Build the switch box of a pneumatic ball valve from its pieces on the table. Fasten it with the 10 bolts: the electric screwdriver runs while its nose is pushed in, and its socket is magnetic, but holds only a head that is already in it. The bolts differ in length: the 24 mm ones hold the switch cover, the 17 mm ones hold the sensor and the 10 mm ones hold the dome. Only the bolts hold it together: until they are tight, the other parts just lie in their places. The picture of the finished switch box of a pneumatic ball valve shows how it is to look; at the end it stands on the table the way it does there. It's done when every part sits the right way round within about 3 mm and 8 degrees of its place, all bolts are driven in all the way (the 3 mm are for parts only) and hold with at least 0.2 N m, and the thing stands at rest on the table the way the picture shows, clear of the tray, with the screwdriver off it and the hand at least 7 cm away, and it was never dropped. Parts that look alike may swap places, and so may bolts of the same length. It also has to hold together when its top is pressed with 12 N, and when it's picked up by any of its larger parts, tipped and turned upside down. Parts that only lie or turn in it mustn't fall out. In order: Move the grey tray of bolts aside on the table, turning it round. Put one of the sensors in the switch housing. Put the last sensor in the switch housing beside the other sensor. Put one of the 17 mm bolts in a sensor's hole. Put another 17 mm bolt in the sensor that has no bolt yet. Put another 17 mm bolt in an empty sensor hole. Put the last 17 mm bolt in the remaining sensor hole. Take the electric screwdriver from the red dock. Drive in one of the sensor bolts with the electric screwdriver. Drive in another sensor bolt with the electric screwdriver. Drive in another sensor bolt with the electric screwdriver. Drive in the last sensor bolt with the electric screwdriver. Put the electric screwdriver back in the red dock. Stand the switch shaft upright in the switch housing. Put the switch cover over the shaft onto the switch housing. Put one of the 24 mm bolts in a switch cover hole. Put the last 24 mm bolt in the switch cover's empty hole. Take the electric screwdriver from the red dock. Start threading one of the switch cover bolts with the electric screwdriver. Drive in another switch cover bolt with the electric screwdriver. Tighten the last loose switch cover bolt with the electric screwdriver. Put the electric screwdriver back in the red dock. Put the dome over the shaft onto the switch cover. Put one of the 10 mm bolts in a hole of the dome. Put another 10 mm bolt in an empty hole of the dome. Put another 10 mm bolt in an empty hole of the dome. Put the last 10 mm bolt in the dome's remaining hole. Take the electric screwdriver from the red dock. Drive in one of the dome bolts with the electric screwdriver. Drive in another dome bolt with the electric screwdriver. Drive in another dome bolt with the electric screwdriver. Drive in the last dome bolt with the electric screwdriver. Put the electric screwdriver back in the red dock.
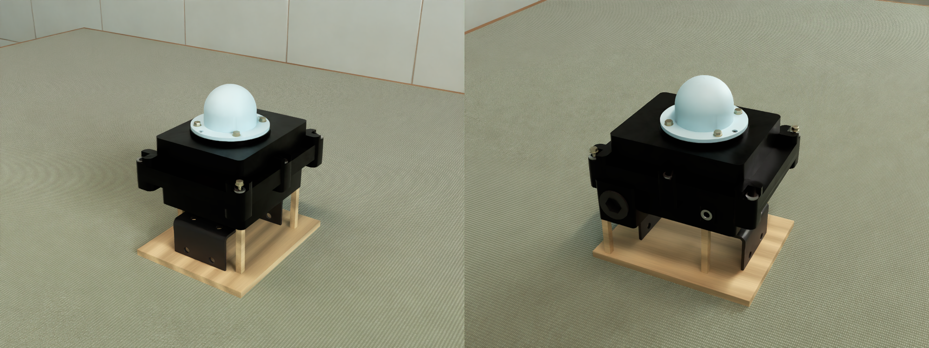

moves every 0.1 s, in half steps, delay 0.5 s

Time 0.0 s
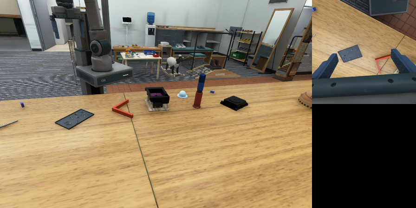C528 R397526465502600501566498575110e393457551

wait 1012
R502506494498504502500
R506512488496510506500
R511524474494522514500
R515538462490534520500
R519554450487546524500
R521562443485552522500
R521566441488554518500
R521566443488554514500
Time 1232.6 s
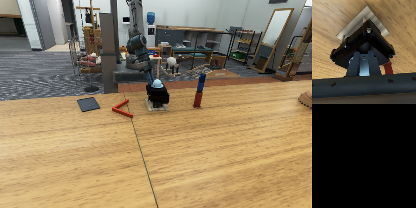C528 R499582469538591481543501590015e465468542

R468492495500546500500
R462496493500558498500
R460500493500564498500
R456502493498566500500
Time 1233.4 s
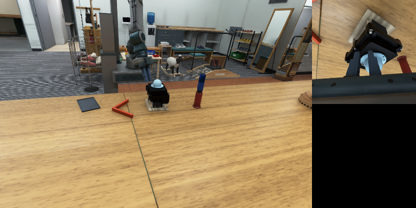C528 R492578469529590468573501568015e468465550

R458510491500566500500
R458510491500566500500
R456508491500568500500
R458508491500568500500
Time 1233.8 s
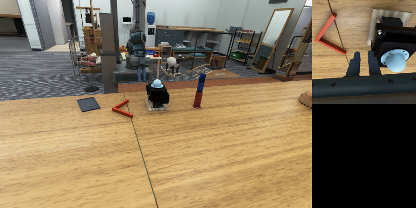C528 R483579467510590457598500522015e476465553

R458508491500568498500
R456510491502566498500
R458512493504566496500
R458514493506564492503
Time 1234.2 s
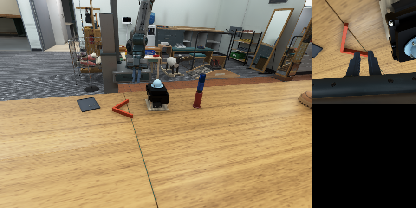C528 R475581465490590457597499475015e493469552

R456512493508564486500e527552447
R456512491508564482500
R458514491508562480496
R458514491507562478500
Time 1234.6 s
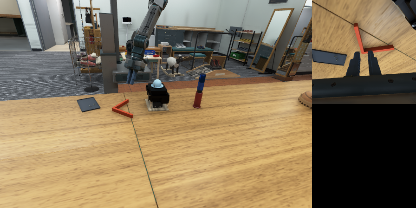C528 R467582463475590466579498438015e508480547

R456512491505560478500
R458514489503560476500
R458516489501560476500
R456516489497562476500
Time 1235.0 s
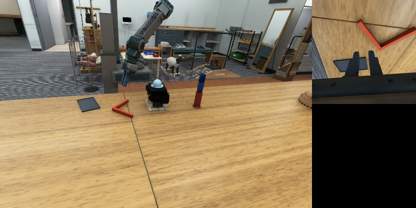C528 R458585460473595485538497408014e511489535

R454516493495562476503
R454516495493562476500
R456516493489560476496
R458516491485558476500
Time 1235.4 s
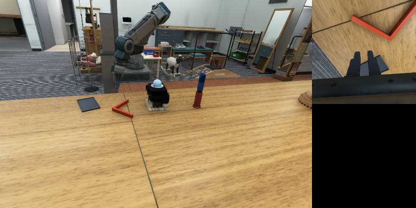C528 R450588458484599496500496400014e503495524

R458518493481554474500
R456520493477546471500e440492487
R456522493469534467500
R458528493461522463500
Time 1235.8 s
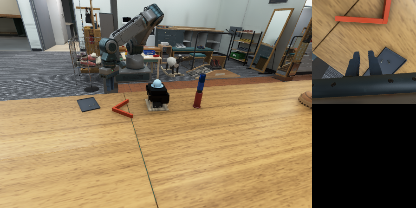C528 R440591456499600496457496410017e493496516

R456532495453512461500
R458536495451506459500e379522475
R460536495453502463500
R466534495459500469500
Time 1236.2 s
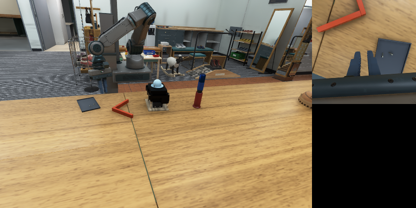C528 R431595455514597480427496431013e480495513

R476526497469500477500
R484516498480500486500
R494508498490500494500
hold
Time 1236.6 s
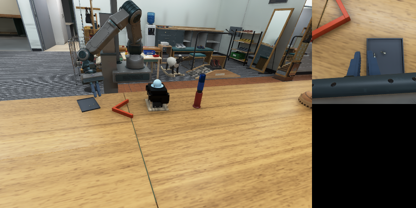C528 R421603454538576447420498439013e456498508

hold
hold
hold
hold
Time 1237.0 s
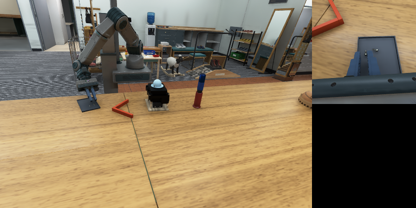C528 R417607453546562436420497440013e444505506

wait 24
R500500498
R502502496
R504506494
R504506492
R504506492
R506506492
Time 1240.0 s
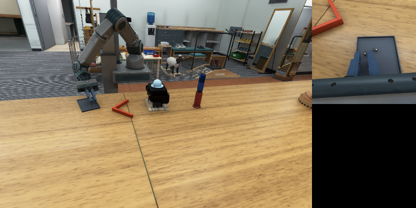C528 R417607453546561436420497440013e444505506

R506506492500498500500
R506506494
R502506496
R502506498
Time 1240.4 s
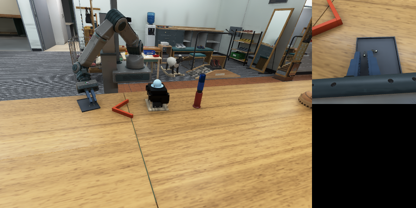C528 R417608452546561436420497440013e445506505

R500504498
R500500500
hold
hold
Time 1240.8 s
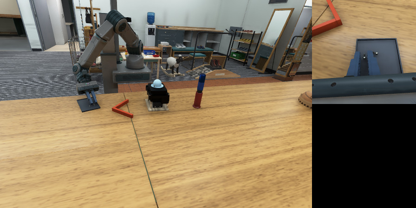C528 R419609450547561436421497439013e445507504

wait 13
R500500498
hold
hold
hold
hold
hold
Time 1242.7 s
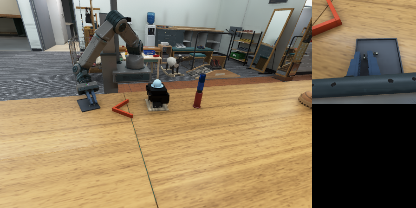C528 R419609450547561436421497439013e445508504

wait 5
R500500500500500500495
hold
R500500500500500500497
hold
hold
hold
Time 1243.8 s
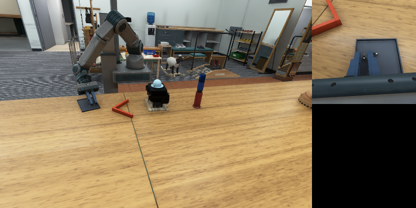C528 R419609450547561436421497439007e445508504

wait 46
R498498502
R498496504
R498486504
R502476504502500502500
R510464502504498504500
R524452497508498506500
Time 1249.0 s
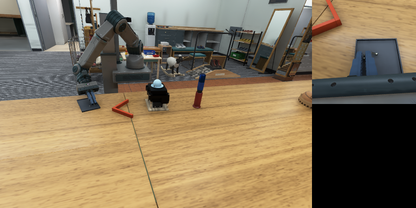C528 R418609450547561436421497439006e445508504

R540442489512496508500
R557436479516496512500
R569440474518494514500
R575444470520494516500
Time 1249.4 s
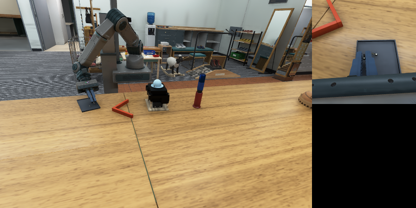C528 R419605451546563437421497439006e447504506

R579452472522494519500
R583456472524494521500
R585462476524494521500
R585466478524492521500e582498520
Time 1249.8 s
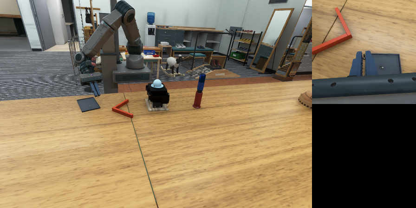C528 R431591446542573447423497436006e460492513

R586472482524492521500
R588474484523492523500
R588474490523492523500
R588476496523492525500
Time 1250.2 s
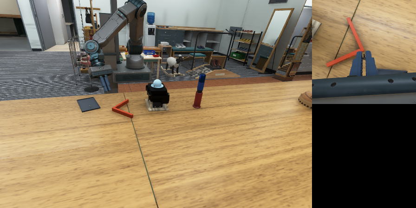C528 R446583441534585459426497433006e476487519

R588480502523492527500
R590482510525492527500
R588486518525492527500
R587490526525492529500
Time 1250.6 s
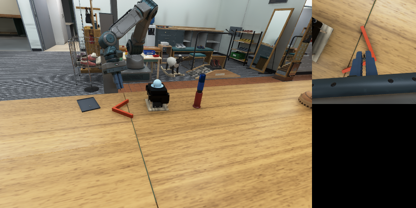C528 R466577438520595478431498427006e491489522

R585492532525492529500e566542514
R583494538525490529500
R581500544523490529500
R581508548523490529500
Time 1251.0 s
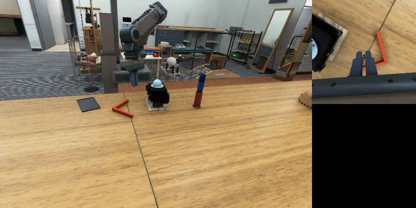C528 R482574439504600493435498424006e505495525

R575516546521492527500
R563520542519494524500
R545516533514496518500
R531512523510496512500
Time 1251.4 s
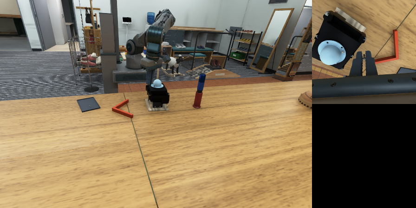C528 R500573447484598510441498419006e518503528

R516506510
R506504504502500502500
hold
hold
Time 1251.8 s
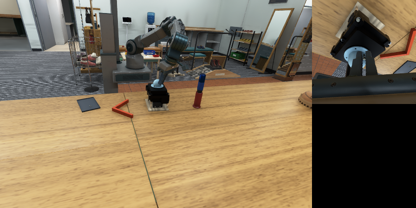C528 R514576456465591521445499416006e526511530

hold
hold
hold
hold
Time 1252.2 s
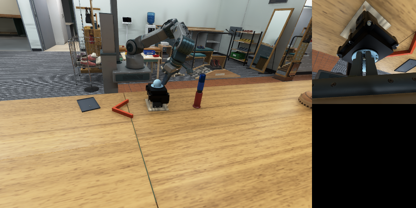C528 R515577456464590523445499416006e527513531

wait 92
R498502500
R498504502
R496506504
R496506504
R494508502
R496508500
R500508500
R500506500
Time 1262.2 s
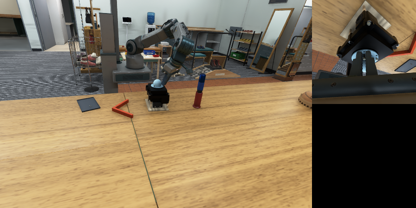C528 R515578457464590523445499416006e527513531

R500506500
R500506500
R500506500
R500504500
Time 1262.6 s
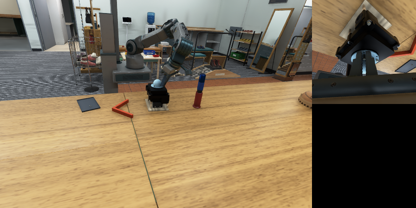C528 R514580457464590523445499416006e528513531

R500504500
R500504500
R500504500
R500504500
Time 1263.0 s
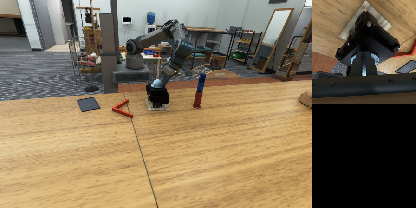C528 R514581457464590523445499416006e528514531

hold
R500500500
hold
hold
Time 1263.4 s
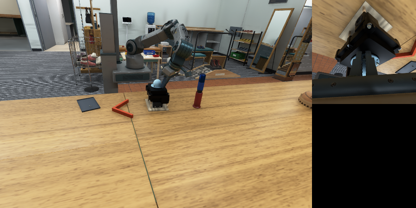C528 R514582457464590523445499416006e528514531

hold
hold
hold
hold
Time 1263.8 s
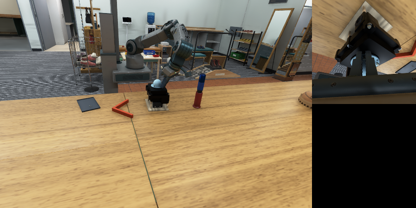C528 R514582457464590523445499416006e528514531

hold
hold
hold
hold
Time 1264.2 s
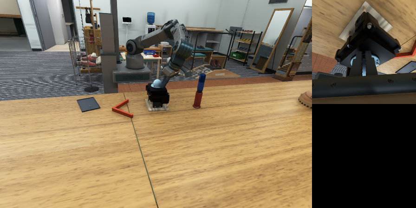C528 R514582457464590523445499416006e528514531

hold
hold
R500500500500500500509
hold
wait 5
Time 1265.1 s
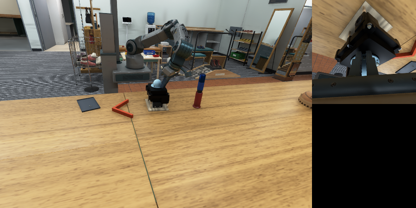C528 R514582457464590523445499416015e528514531

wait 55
R500498500
R500496498
R500490498
R498484496
R490478488500496494500
R479472477498494488500
R461472467494492482500
R443474461493490476500
R429480454493486472500
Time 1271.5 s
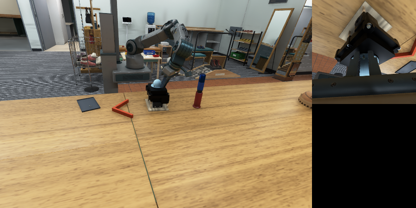C528 R514580456464590523445499416015e527513530

R423486452493486470500
R421494454491486468500
R421500456491486468500
R419502460491484468500
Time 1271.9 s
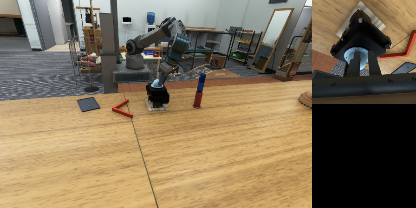C528 R507575450473595518450503413015e521508527

R419508464491484468500
R417510472491486468500
R415514478491486468500
R412516482491486468503
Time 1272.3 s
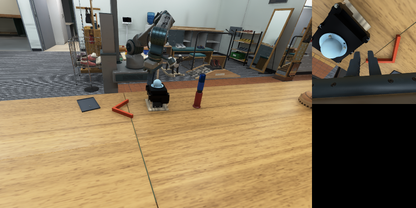C528 R491573441494599511461508408015e507501521

R412520486491486470500
R414524492493486470496e417518468
R416526500493486470500
R414530504493486470500
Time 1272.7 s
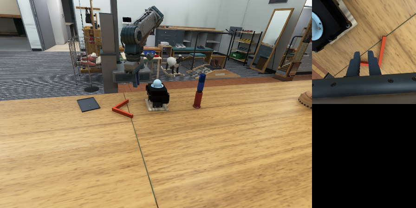C528 R474575435515599506473510404015e490499513

R416530510493486472500
R418532512493486472500
R420534518493488472500
R417540522493488474503
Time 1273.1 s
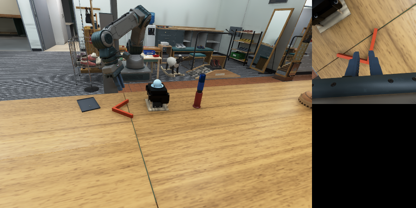C528 R456579433535593503485509402014e473502507

R417544526493488474500
R421552524493488476496
R423558524495490476500
R433560522494490480500
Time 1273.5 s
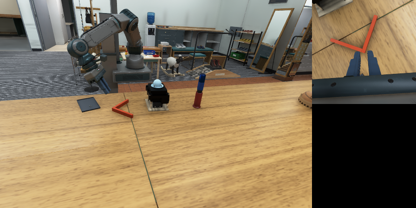C528 R441585435551586503495506400014e454508502

R446558519494492482500
R460546515496494486500
R472532511498496490500
R486516506
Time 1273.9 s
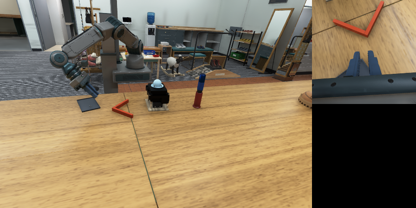C528 R423596441567574504505501400013e436521500

R494508502
hold
hold
hold
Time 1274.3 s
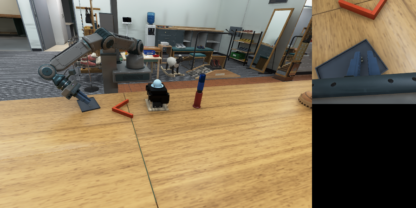C528 R414606444574567506510498401013e424534501

hold
hold
hold
hold
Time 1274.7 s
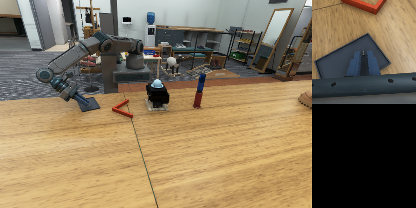C528 R413607444574567506510497401013e423535501

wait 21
R500500500500500498500
R500500500500500494500
R500500500500500488500
R502502502500500484500
R502502502502500484500
R502502502502500486500
hold
R500500502500500496500
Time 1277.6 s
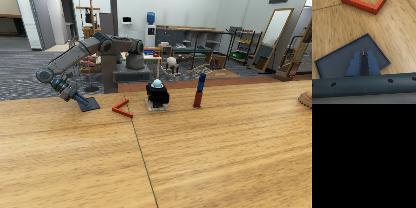C528 R413607444576564506510497401013e421537501

hold
hold
hold
hold
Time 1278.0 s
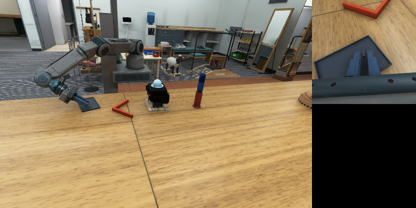C528 R413607444582556507510497401013e417543503

hold
hold
R502500500
R502502500
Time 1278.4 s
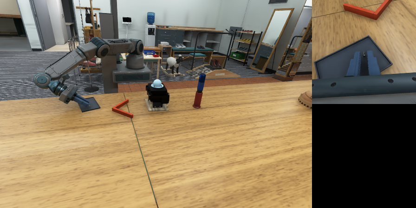C528 R413607445583556507510497401013e417543503

R506504500
R508506500
R508504500
R508504500
R508506500
R506506500
R502506500
R502504502
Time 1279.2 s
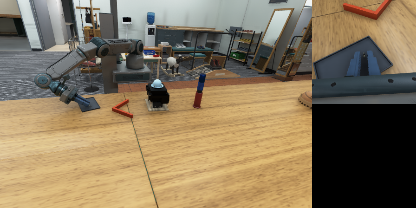C528 R414608445583556507510497401013e418543502

R500500500
R500500500
hold
hold
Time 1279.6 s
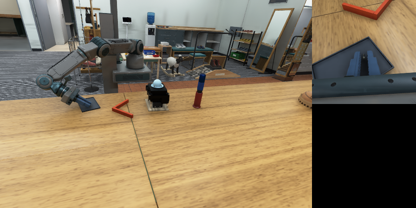C528 R415609445583556507510497401013e419543502

hold
hold
hold
hold
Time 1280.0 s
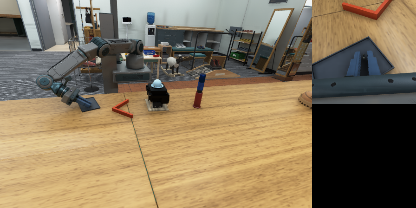C528 R415609445583556507510497401013e419542502

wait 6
R502498500
hold
hold
R500500502
hold
hold
hold
hold
hold
